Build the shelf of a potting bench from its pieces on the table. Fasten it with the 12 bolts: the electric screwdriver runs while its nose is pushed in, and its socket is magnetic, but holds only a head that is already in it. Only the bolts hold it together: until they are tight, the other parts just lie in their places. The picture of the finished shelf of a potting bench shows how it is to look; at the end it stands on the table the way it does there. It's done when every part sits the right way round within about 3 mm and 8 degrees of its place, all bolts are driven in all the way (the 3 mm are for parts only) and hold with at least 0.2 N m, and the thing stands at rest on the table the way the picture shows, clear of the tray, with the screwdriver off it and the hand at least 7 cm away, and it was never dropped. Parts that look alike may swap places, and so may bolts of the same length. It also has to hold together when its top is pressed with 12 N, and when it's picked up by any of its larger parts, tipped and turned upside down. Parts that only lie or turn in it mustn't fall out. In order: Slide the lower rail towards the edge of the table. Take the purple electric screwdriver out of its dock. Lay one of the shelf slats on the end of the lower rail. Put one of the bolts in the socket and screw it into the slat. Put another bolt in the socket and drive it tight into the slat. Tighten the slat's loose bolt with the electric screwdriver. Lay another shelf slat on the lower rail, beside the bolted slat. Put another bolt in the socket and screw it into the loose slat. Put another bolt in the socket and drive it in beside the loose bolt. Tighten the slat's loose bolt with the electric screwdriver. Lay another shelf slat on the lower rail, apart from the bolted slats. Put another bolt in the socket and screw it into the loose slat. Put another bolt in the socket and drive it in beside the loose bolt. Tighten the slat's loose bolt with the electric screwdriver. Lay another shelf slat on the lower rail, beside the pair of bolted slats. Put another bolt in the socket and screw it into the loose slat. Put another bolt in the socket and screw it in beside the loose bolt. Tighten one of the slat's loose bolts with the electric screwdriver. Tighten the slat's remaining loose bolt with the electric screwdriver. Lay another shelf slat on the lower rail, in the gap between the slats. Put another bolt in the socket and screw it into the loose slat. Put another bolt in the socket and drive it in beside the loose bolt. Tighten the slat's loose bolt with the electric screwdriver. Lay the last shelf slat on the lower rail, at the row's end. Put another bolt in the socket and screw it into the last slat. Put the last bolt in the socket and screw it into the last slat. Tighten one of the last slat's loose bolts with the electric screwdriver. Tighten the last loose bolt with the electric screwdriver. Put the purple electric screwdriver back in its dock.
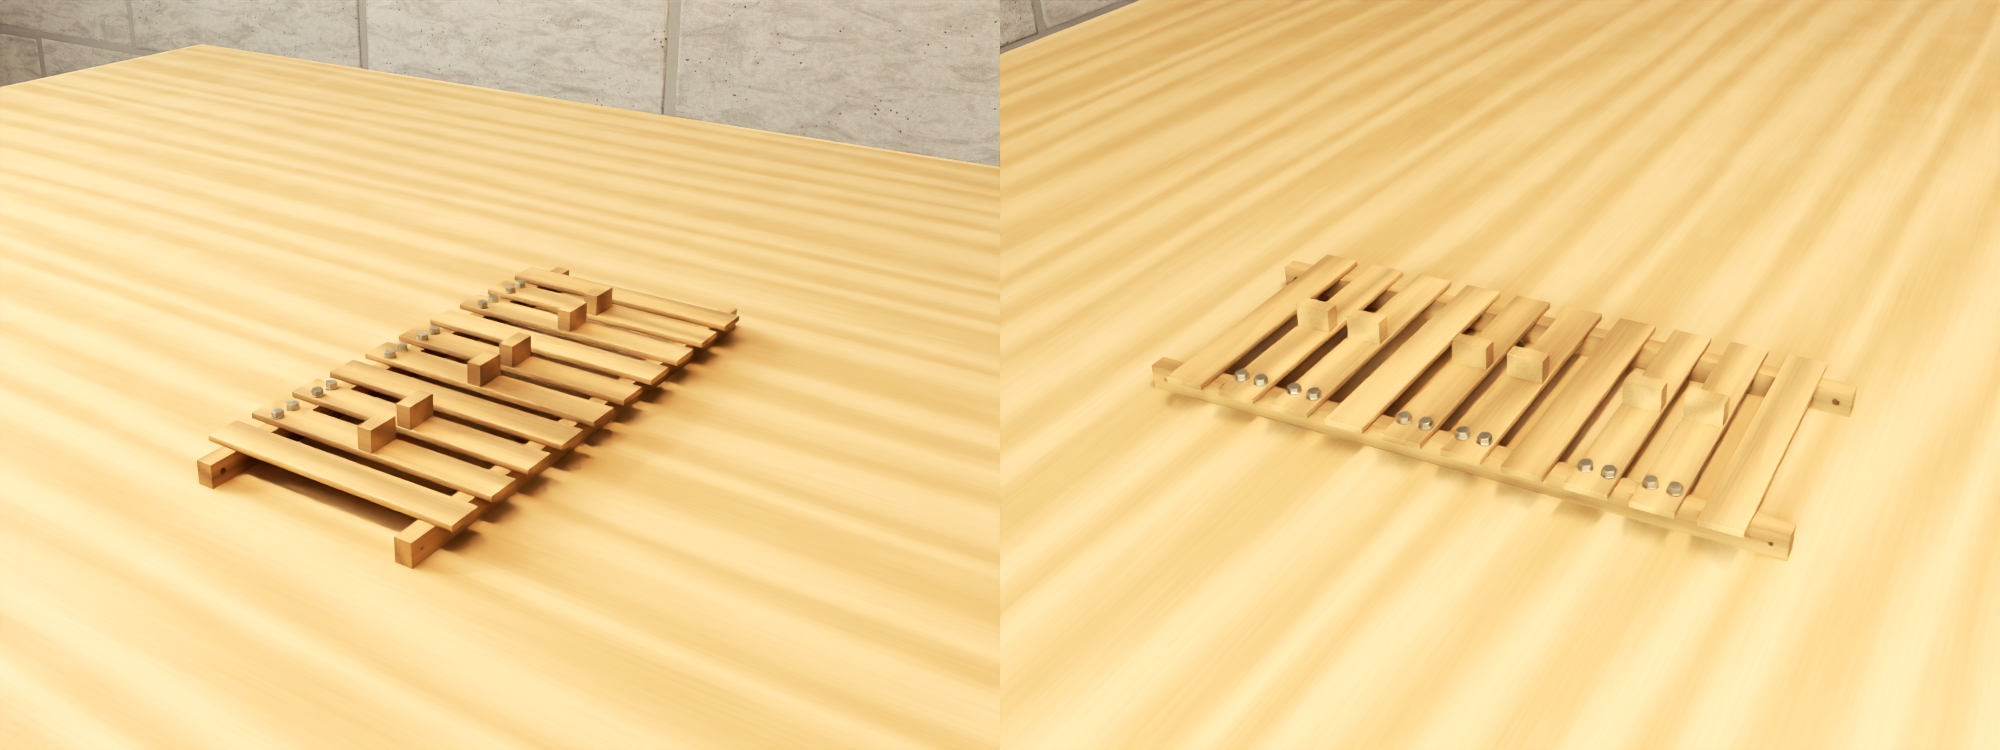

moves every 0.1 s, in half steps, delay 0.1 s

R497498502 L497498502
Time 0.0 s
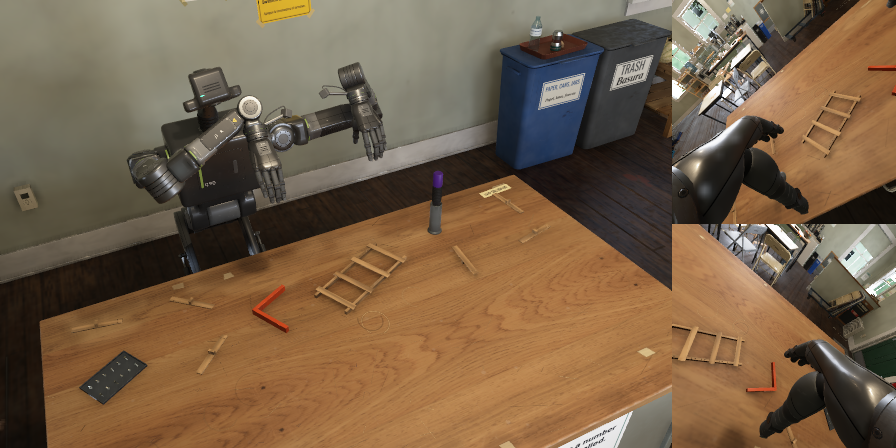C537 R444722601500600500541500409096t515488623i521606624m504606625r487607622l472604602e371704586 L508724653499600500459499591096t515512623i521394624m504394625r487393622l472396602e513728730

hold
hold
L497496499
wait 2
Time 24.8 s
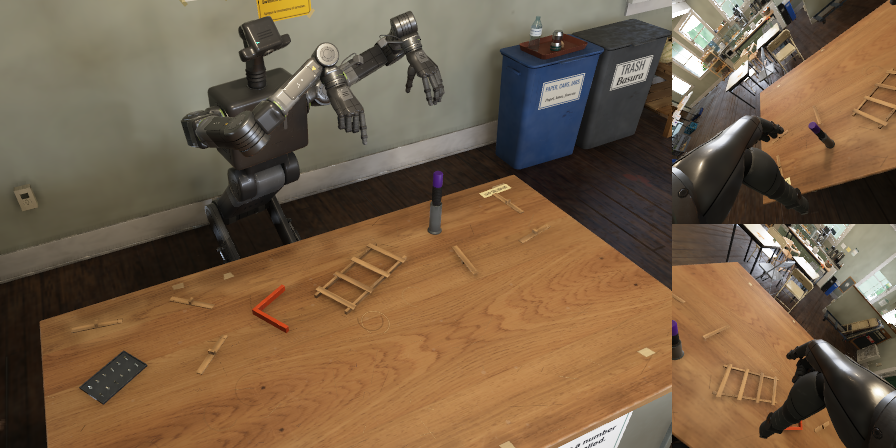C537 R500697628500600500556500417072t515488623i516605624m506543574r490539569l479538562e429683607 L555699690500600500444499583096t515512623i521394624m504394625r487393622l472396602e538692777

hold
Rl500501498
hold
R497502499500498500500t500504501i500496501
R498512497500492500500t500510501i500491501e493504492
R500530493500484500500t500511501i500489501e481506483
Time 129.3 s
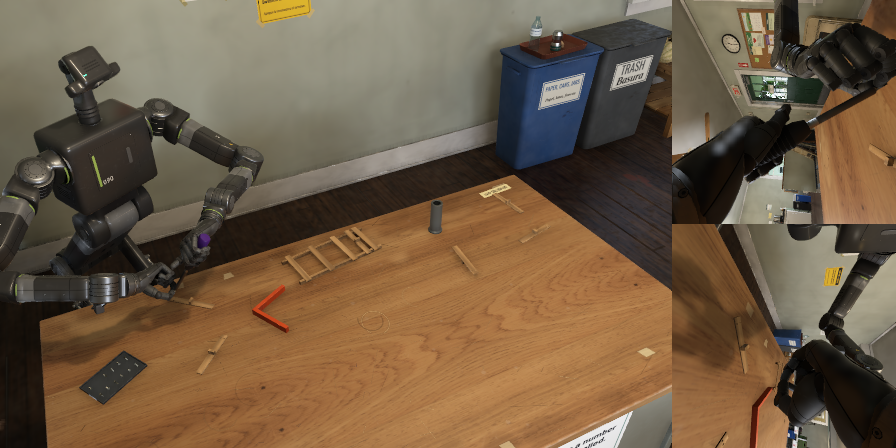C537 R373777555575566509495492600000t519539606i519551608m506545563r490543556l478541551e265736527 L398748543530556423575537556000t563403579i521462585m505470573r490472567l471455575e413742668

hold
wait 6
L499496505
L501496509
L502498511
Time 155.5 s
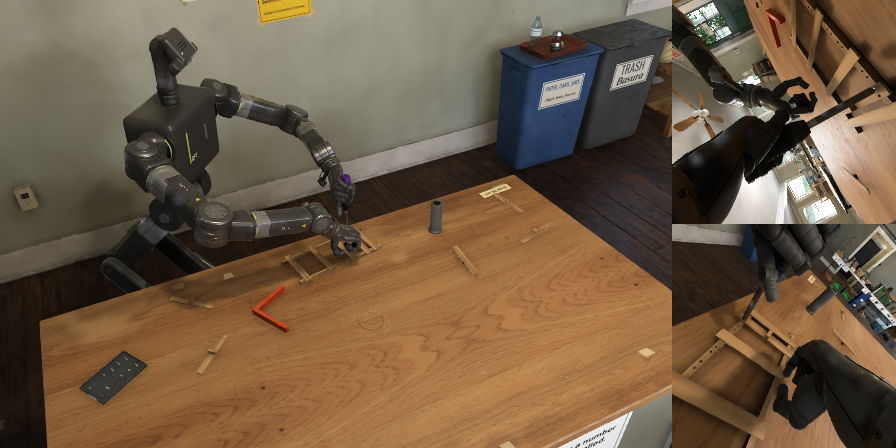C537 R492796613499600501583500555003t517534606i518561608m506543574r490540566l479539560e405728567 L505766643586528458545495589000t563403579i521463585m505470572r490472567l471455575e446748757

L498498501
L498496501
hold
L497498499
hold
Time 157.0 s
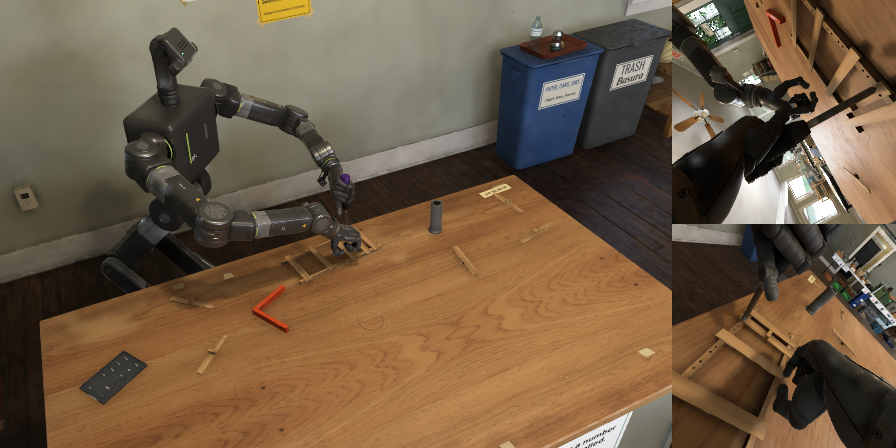C537 R492796613499600501583500555003t517534606i518561608m506543574r490540566l479539560e405728567 L505765643587528458545495589000t563403579i521463585m505470572r490472567l471455575e446749757

L510502490508500509500
L518506480514500515500
L524510474518500519500
L528516472523500524500e542440448
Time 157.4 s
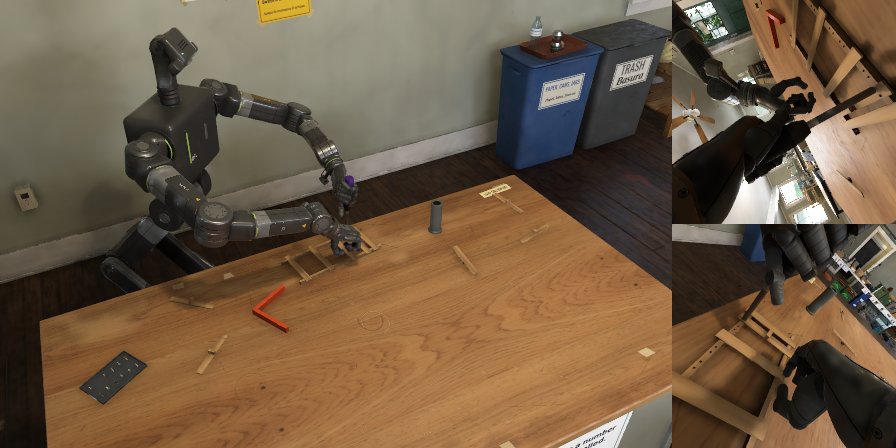C537 R492796614499600501583500555003t517534606i518561608m506543574r490540566l479539560e405728567 L507767641584537460545493589000t563403579i521463585m505470572r490472567l471455575e449745754

L531520473524500525500
L531522473524500525500
L529524474523500524500
L525522476522500522500
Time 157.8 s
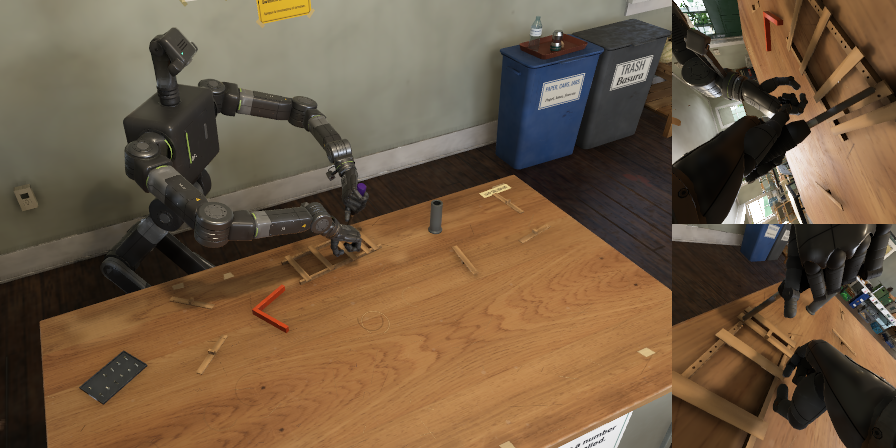C537 R492796613499600501583500555003t517534606i518561608m506543574r490540566l479539560e405728567 L513771636576557468547486587000t563403579i521463585m505470572r490472567l471455575e456734743

L521520481520500518500
R498496501 L515514486514500513500
L509506492509500508500
L503492498
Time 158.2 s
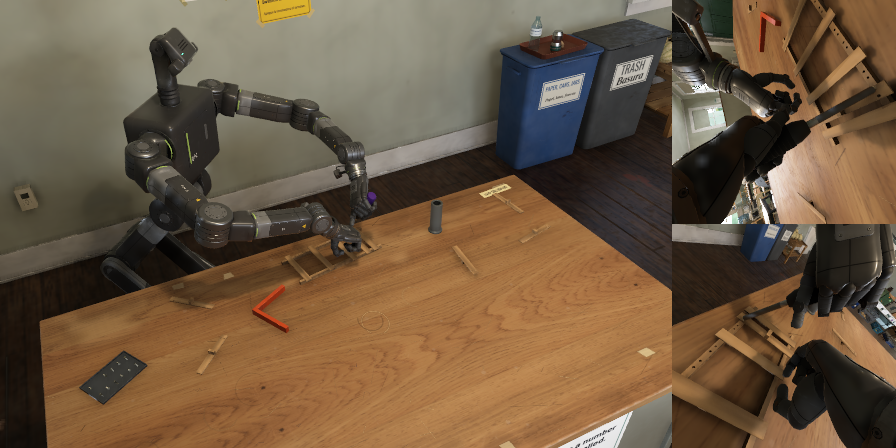C537 R492796613499600501583500555003t517534606i518561608m506543574r490540566l479539560e405728567 L517776632567570476549481585000t563403579i521463585m505470572r490472567l471455575e459730730

L500476500
L498460501
L497454499
L497460499
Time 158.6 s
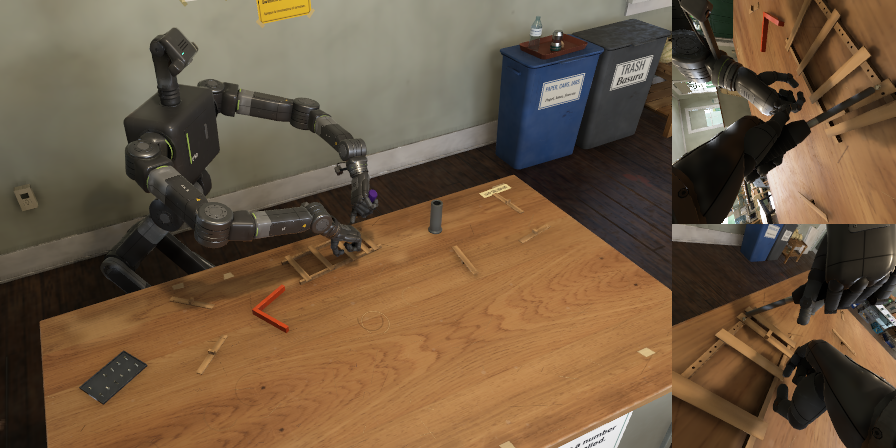C537 R492796613499600501583500555003t517534606i518561608m506543574r490540566l479539560e405728566 L517772632567570477549481585000t563403579i521463585m505470572r490472567l471455575e459728728

L497470499
L498484501
hold
hold
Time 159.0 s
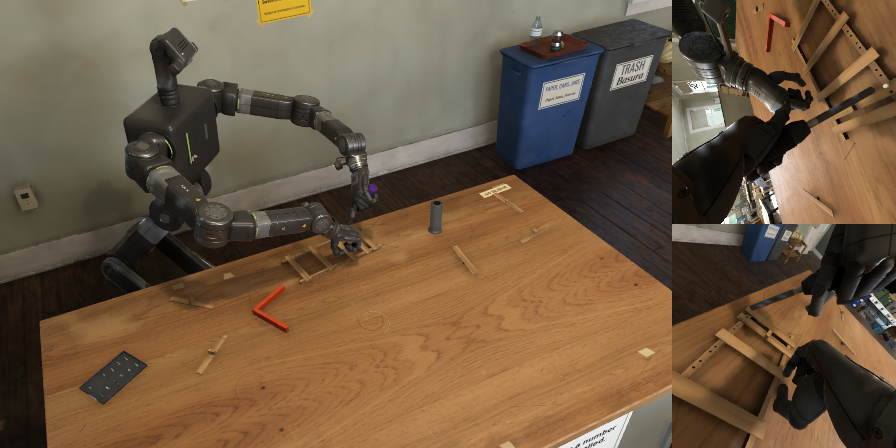C537 R492796613499600501583500555003t517534606i518561608m506543574r490540566l479539560e405728567 L517768632567570477549481585000t563403579i521463585m505470572r490472567l471455575e460726728

hold
hold
hold
hold
L497496502
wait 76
B498498498
B493490490
B484480479
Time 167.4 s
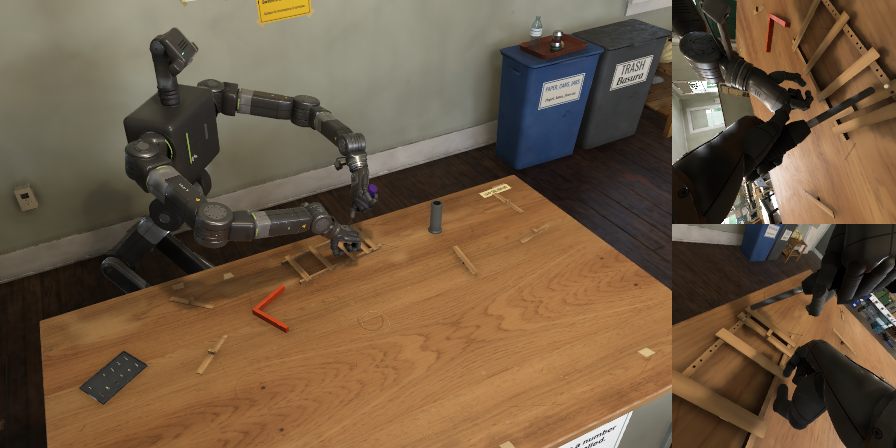C537 R491796613499600500584501555003t517534606i518561608m506543574r490540566l479539560e404728566 L517768631567570476550481585000t563403579i521463585m505470572r490472567l471455575e459726728

B475469469
B469461461
B464455454
B460451449
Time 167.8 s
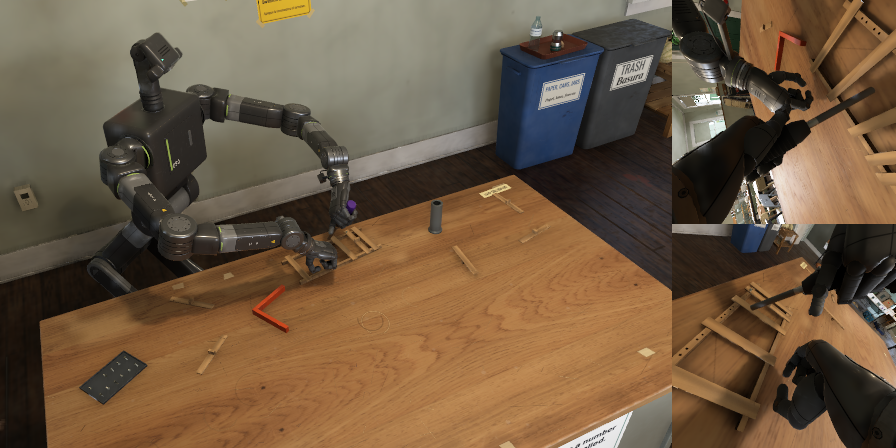C537 R469796590499600501588500547003t517534606i518561608m506543574r490540566l479539560e383727554 L497767606565570470558481579000t563403579i521463585m505470572r490472567l471455575e451725711

B459450448
B459451449
B463456453
B468461459
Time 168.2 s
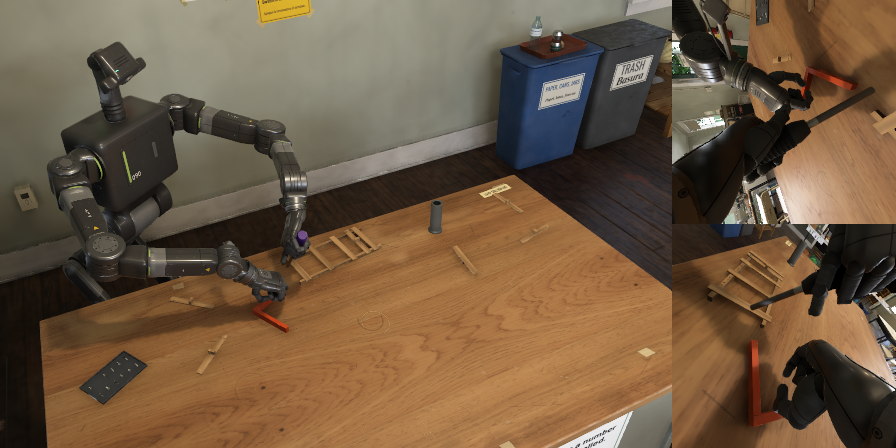C537 R432796560500600501594500533003t517534606i518561608m506543574r490540566l479539560e342727538 L462768571559570461569481570000t563403579i521463585m505470572r490472566l471455575e433726683

B475469468
B483478478
B491489489
hold
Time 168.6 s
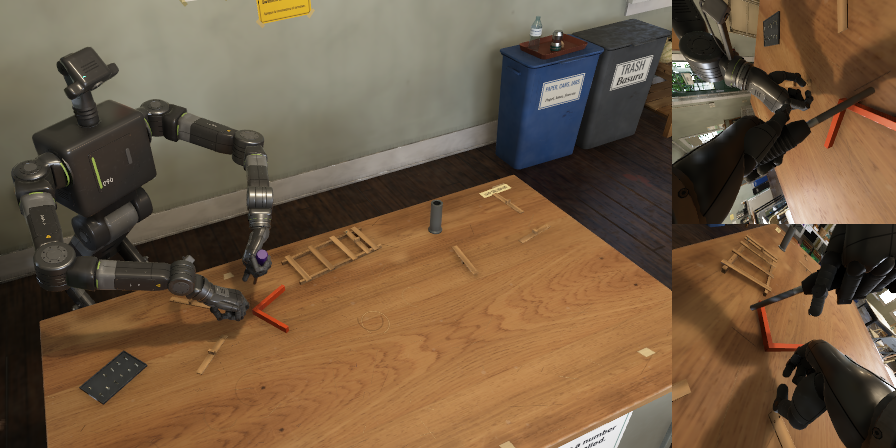C537 R409796545500600501597500525003t517534606i518561608m506543574r490540566l479539560e314728530 L440767554556570456574481564000t563403579i521463585m505470572r490472566l471455575e418726666

hold
hold
hold
hold
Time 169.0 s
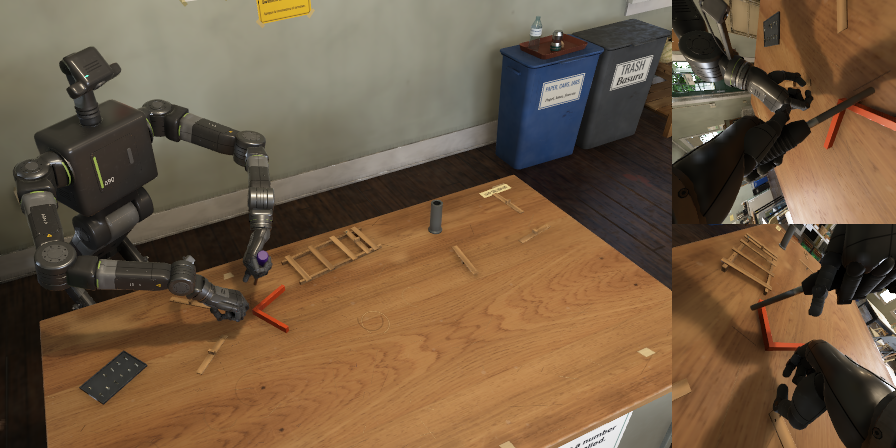C537 R410796546499600501597501525003t517534606i518561608m506543574r490540566l479539560e313728530 L441768555556570456574481564000t563403579i521463585m505470572r490472566l471455575e417726665

hold
hold
hold
hold
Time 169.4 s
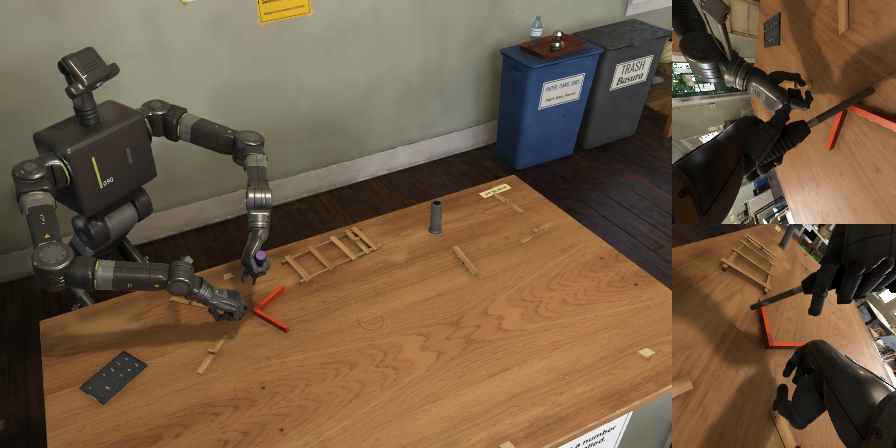C537 R410796545500600501597500525003t517534606i518561608m506543574r490540566l479539560e312728530 L440768554556570456574481564000t563403579i521463585m505470572r490472566l471455575e417726665

hold
hold
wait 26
R490498499500496500500 L493492500498500501500
R476498491500490500500 L482482497494500506500
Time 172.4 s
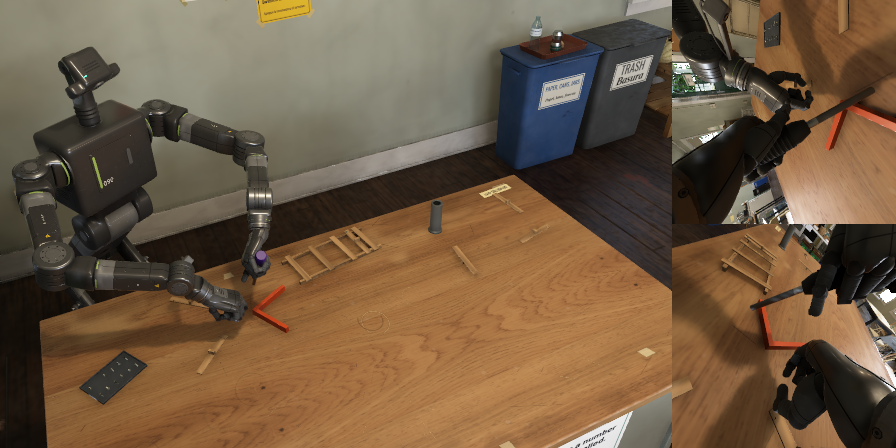C537 R410796546499600501597500525003t517534606i518561608m506543574r490540566l479539560e312728530 L440768554556570456575481564000t563403579i521463585m505470572r490472566l471455575e417726665

R452500481500482500500 L464468491487500510500
R426500471500474500500 L447452484480502517500
R405504465500466500500 L431444480474502520500
R400502459500462500500 L424440481471502522500
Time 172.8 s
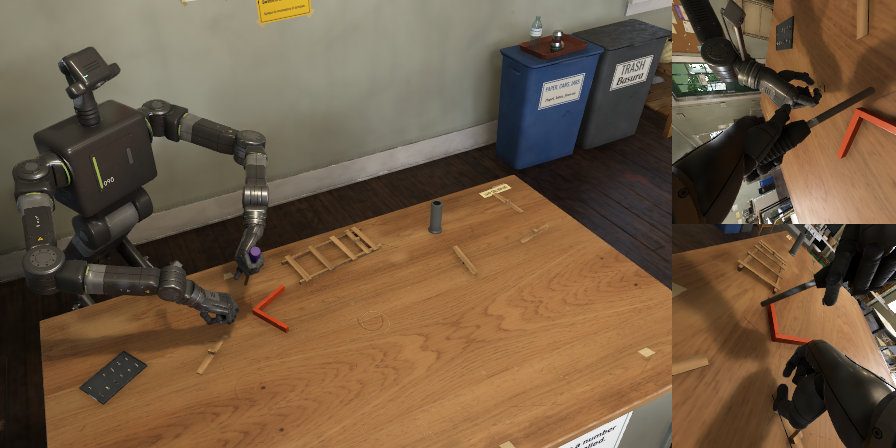C537 R402796542499600501594500535003t517534606i518561608m506543574r490540566l479539560e305729527 L434763552552570450576491565000t563403579i521463585m505470572r490472566l471455575e418726666

R399504457500460500500 L420440482471502522500
R402502455502460499500e435502487 L424438481469502523500
R402502455503460501500 L422442481469502523500
R401500453501462502500 L424446481471502522500
